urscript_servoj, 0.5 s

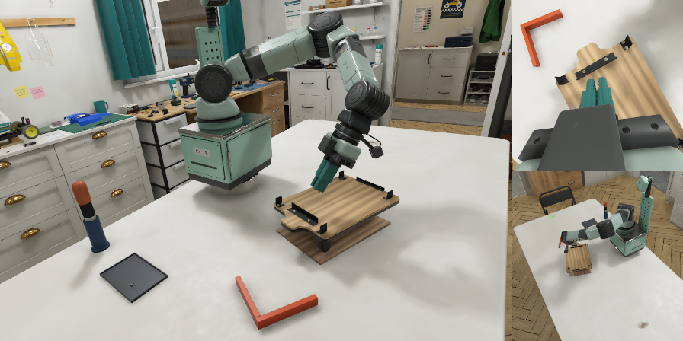R joints -40 71 -66 102 38 60 92, 417 -144 161, -33 -40 -85, -77 63 0, 6. Camera 717 -763 517, -57 71 -41, 80 59 -8
servoj([-0.6917, 1.2336, -1.1545, 1.7844, 0.6718, 1.0416, 1.6073])
rq_move(239)

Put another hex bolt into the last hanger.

servoj([-0.4886, 1.1774, -1.1011, 1.7547, 0.8365, 1.0659, 1.6609])
rq_move(255)
